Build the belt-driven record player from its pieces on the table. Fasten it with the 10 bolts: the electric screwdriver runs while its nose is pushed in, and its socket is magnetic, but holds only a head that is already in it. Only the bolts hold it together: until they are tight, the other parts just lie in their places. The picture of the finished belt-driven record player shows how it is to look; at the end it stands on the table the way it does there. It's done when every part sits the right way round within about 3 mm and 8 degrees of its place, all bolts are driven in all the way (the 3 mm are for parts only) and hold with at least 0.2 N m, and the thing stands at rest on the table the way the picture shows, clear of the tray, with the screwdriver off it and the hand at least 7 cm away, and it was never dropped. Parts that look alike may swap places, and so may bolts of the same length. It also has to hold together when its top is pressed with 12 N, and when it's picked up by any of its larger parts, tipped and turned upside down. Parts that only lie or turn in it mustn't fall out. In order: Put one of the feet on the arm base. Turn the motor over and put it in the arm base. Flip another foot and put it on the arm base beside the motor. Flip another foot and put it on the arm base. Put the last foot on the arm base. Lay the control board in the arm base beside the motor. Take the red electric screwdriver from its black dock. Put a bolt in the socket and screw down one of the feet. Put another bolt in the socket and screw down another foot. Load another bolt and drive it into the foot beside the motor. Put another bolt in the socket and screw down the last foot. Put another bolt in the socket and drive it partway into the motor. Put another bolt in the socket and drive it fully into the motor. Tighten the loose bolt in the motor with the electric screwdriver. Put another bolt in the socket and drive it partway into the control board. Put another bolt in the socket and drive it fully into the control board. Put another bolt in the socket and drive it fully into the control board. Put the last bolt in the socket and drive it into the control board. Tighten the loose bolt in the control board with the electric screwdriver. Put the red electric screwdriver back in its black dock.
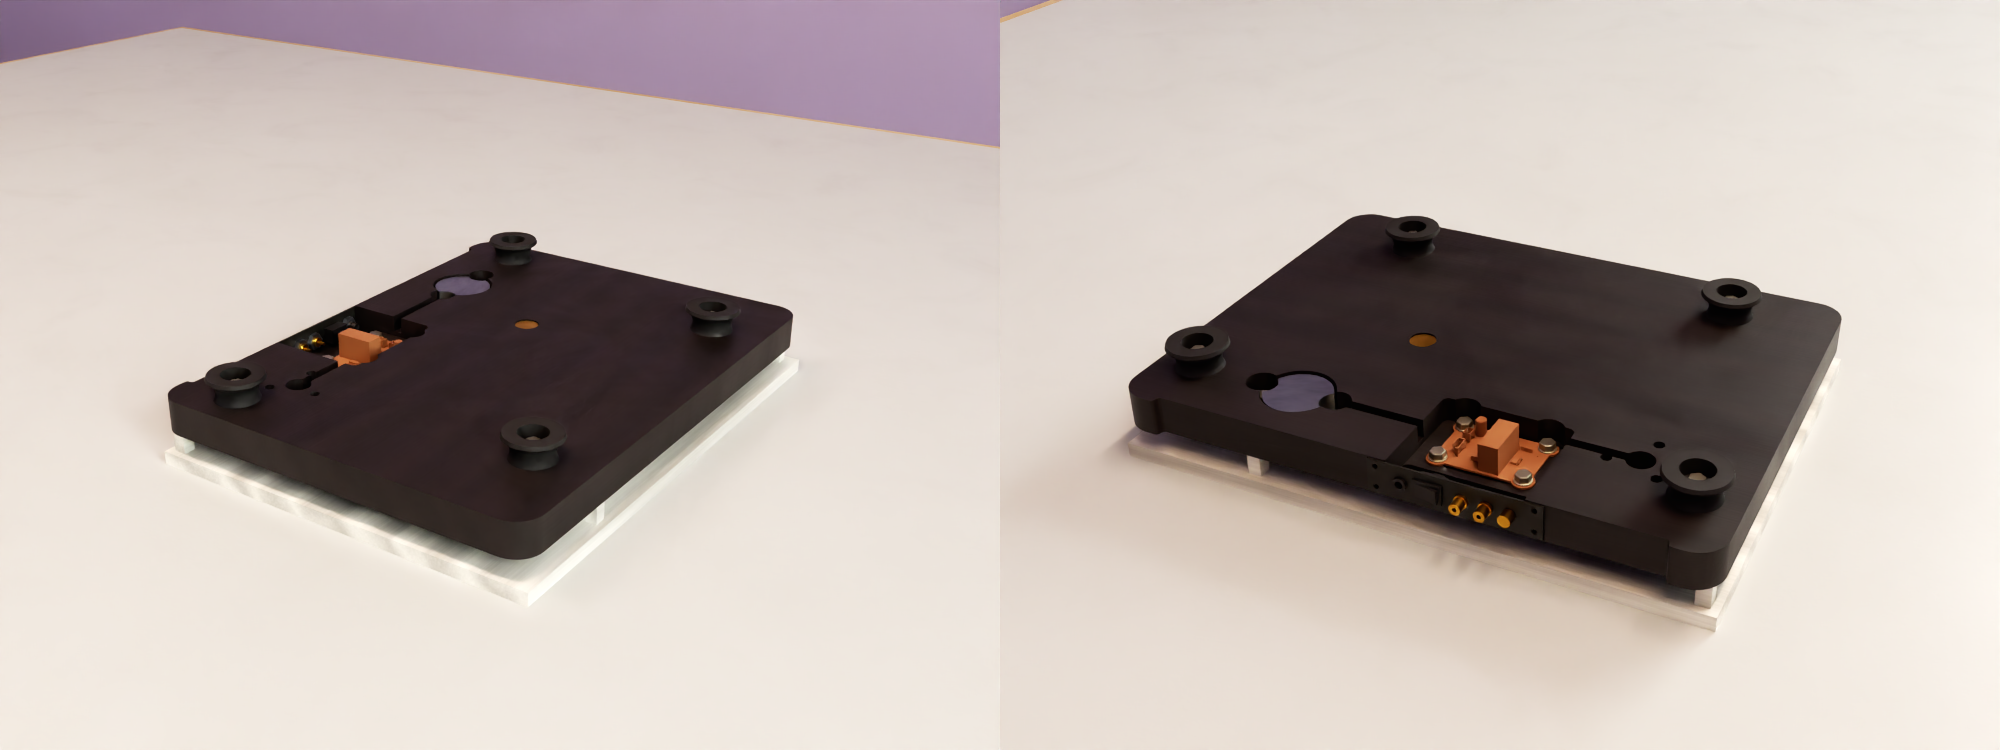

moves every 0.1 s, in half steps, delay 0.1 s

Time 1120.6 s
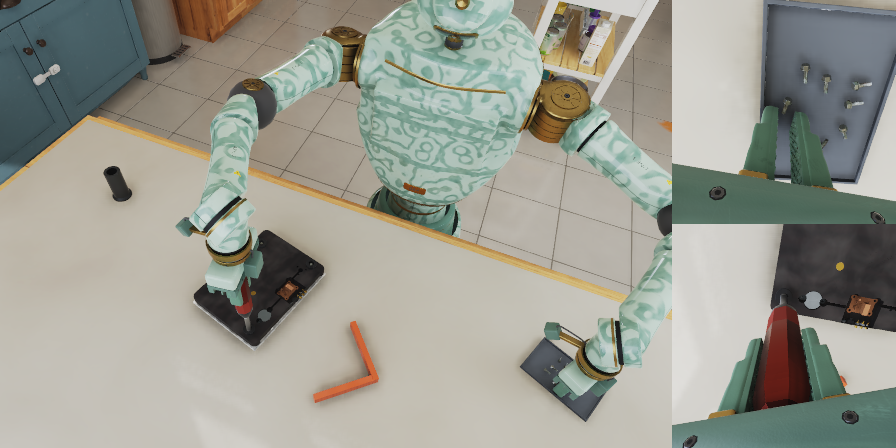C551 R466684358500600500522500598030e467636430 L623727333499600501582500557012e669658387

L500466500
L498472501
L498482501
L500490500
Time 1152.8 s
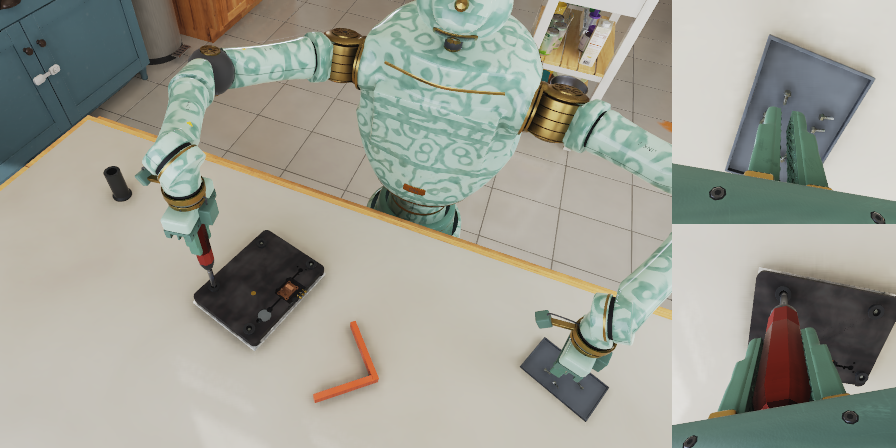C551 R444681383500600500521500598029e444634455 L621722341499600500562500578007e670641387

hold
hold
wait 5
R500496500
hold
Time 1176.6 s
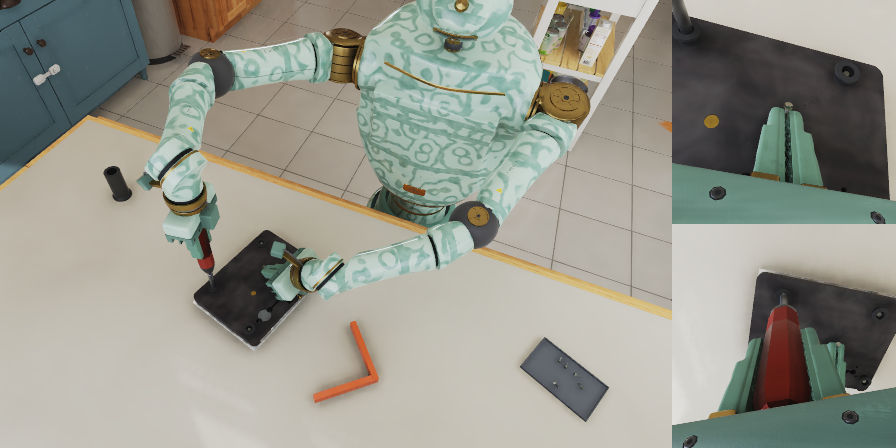C551 R444681382500600500521500598029e444634454 L471719393437563544557500582002e574670391

R532444504 L502486499499500503500
R556444505 L507464497502500506500
R583448507 L522440500508500514500
R599454509 L544432501515500520500
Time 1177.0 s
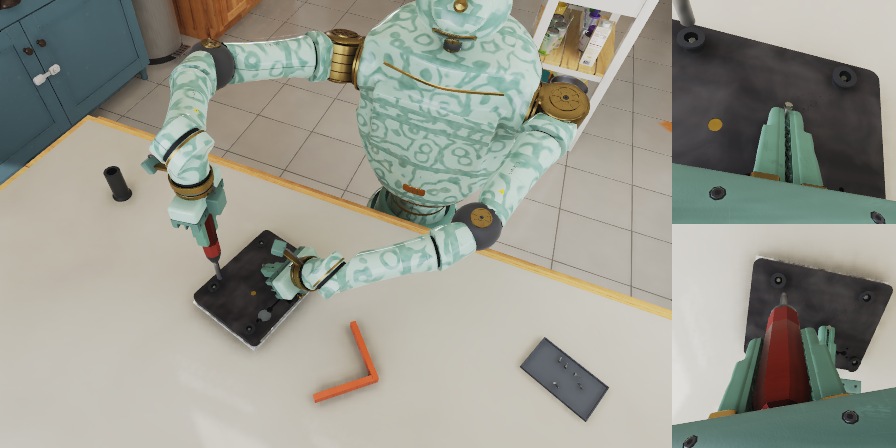C551 R453671383500600500522500598029e446628454 L472714393435561545557501582002e579669386

R604458511 L568444498516500524500
R604462511 L586460495520500527500
R604466507 L596476493520500528500
R604468505 L603486492520500528500
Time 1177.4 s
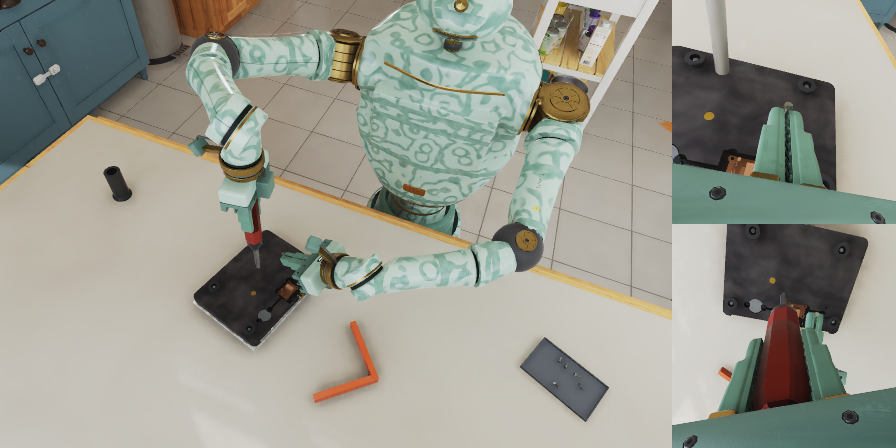C551 R478662385500600500521500598029e450624450 L490703392424539551556501583002e603677378

R605468508 L603490492520502528500
R607470512 L601492493520502528500
R608474516 L596494493517502525500
R608480514 L584496493512502519500e576526521
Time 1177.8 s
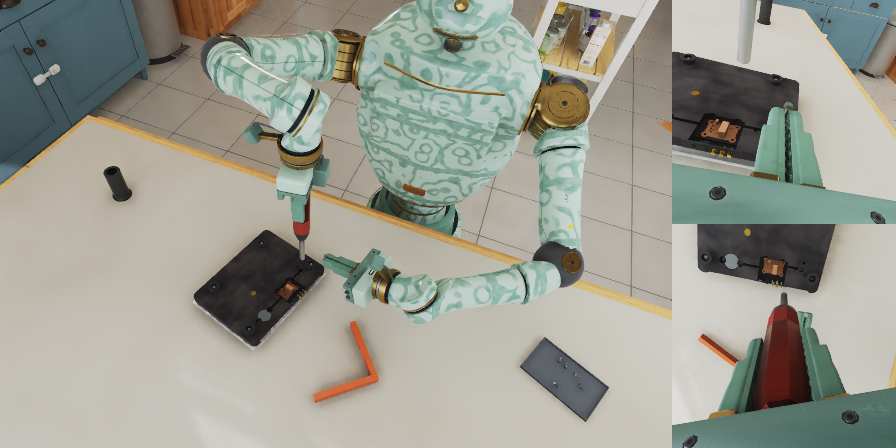C551 R501656387500600500522500598029e458620442 L511701389418517555556501583002e625689382

R602490510 L559498497507502512500
R586498508 L535498501
R559502506 L516500502503500501500
R535502505 L507500501
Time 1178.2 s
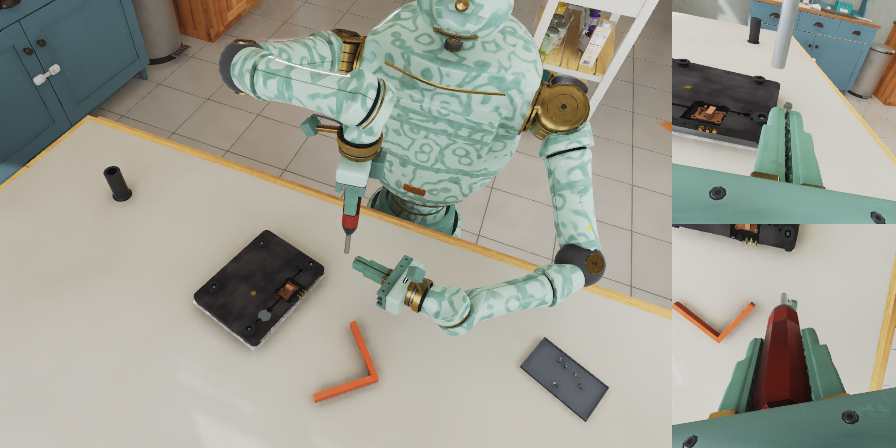C551 R518656388500600500521500598029e467620435 L520701389418511556556502583002e633690384

R516502502
R505500502
hold
R501496502
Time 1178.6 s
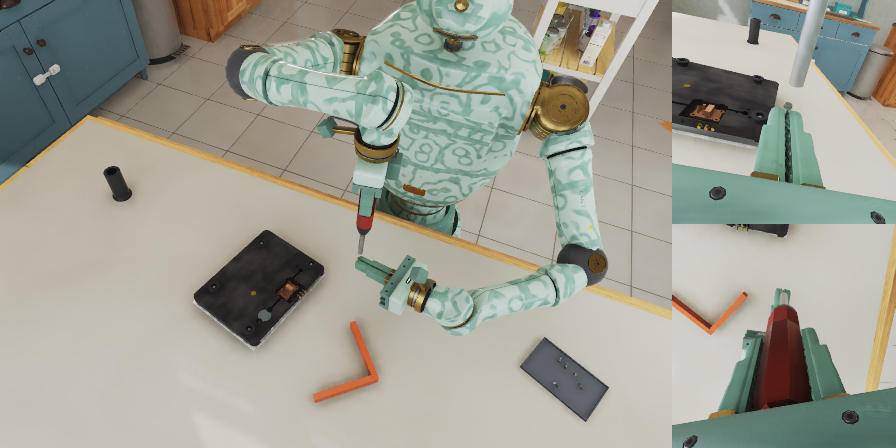C551 R521656389500600500521500598029e468620434 L521701389418510556556501583002e633690384

hold
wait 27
R500502500
R500506500
R500512500
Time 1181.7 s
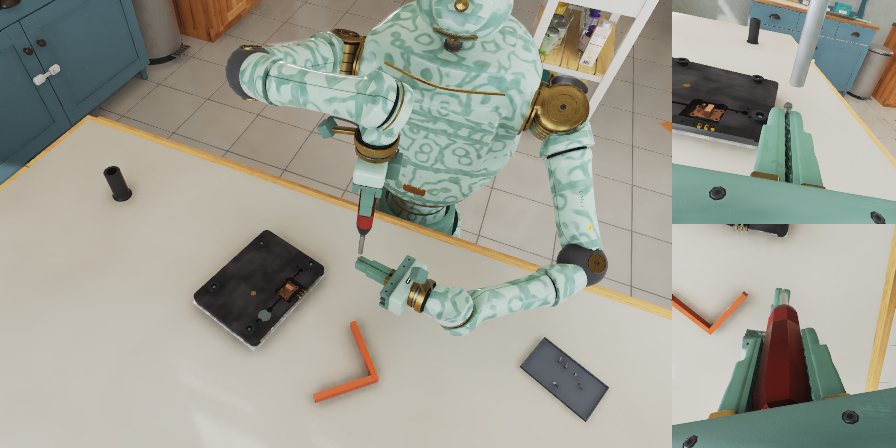C551 R521657389500600500521500598029e468621434 L521701389418510556556501583002e633690384

R500516500
R500516500 L501498502
R501512502
R501508502
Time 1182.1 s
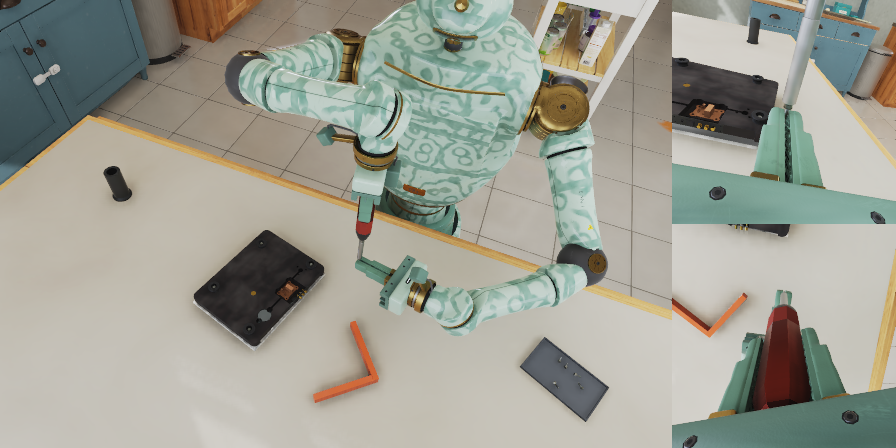C551 R521661388500600500522500598029e468623434 L521701389418510556556501583002e633690384

R501508502
R501510502
R501510502
R502510504
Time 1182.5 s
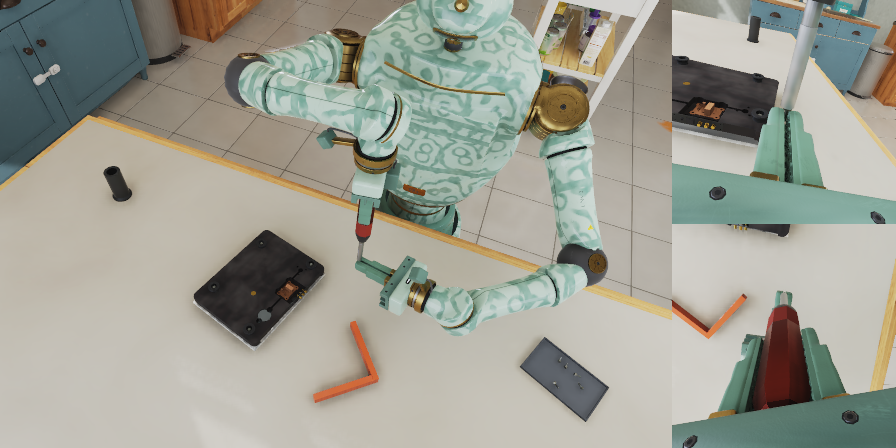C551 R521662388500600500521500598029e467624433 L521702389418511556556501583002e633690384

hold
R501506502
hold
hold
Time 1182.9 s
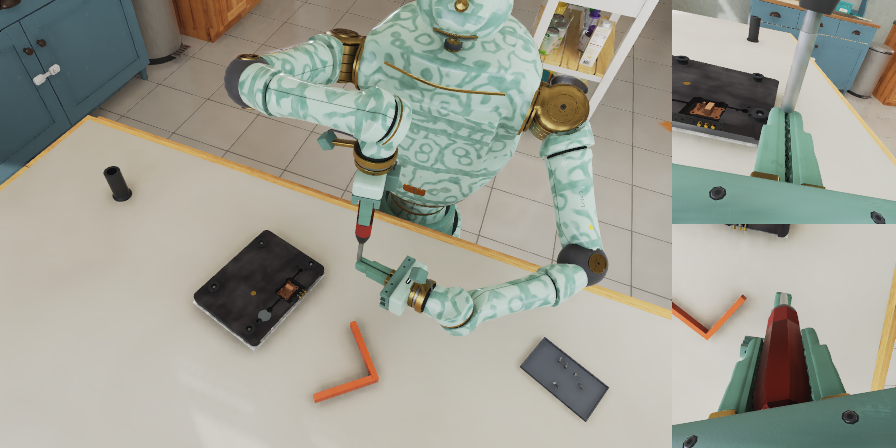C551 R521663388500600500521500598029e467625433 L521702389418511556556501583002e633690384

R499500503
R499498503
R500496500
R500496500 L501496502501500502500
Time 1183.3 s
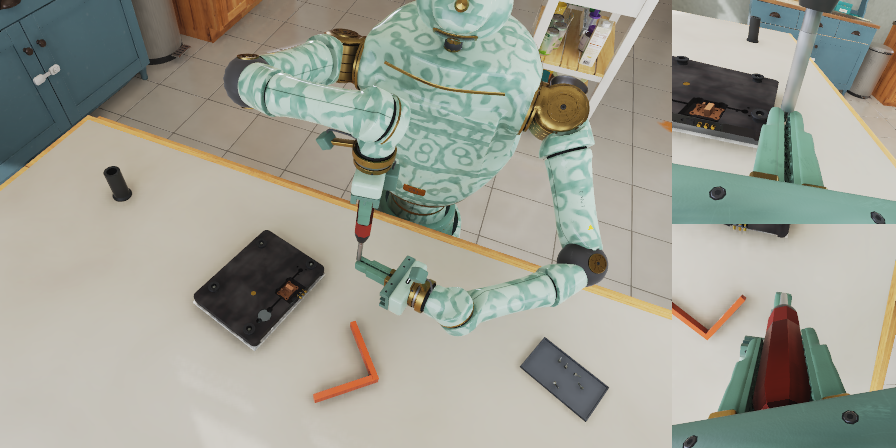C551 R521662388500600500521500598029e467624434 L521701389418511556556501583002e633690384

R501498502 L501496502
hold
R501498502
hold
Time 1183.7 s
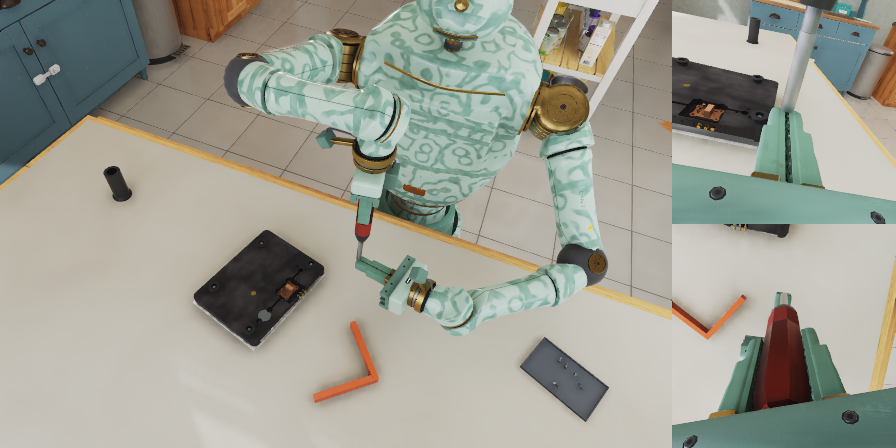C551 R521662389500600500521500598029e467624434 L521701389418510556556501583002e633690384

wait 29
R501496502
R501494502
L501500502500500500508
hold
L500500500
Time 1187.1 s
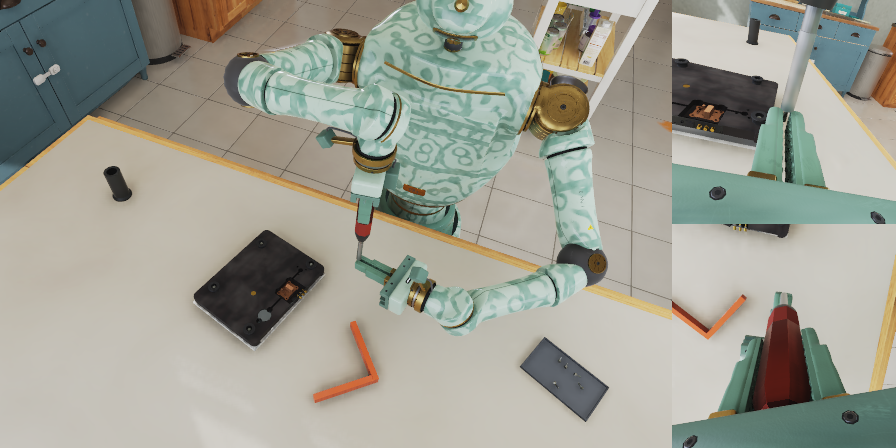C551 R521661389500600500521500598029e467624434 L521701389418510556556501583010e633690384

hold
R498496501 L506498498
R486498504 L522498491501500497500
R469502504 L544498480503500492500
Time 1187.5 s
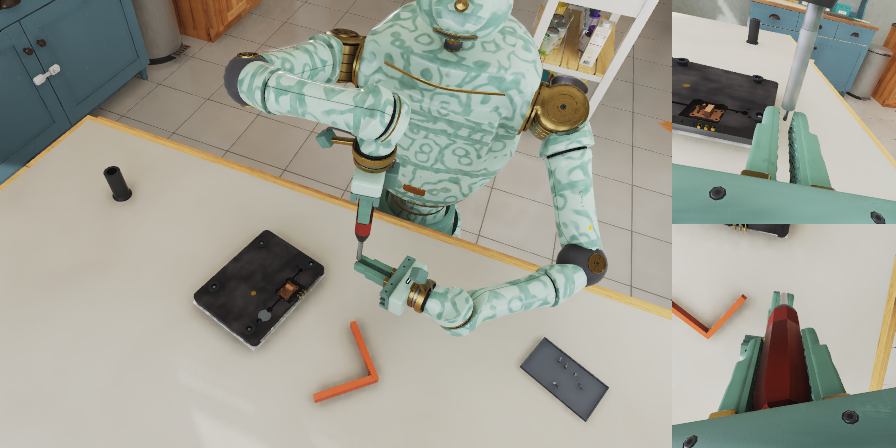C551 R520662389500600500522500598029e466624434 L523701388418511556556500583010e635690384

R451508496 L568500465512496476500
R434514486 L590504456519492457500
R427518474 L598510453526486442500
R421520466 L598512455530480431500
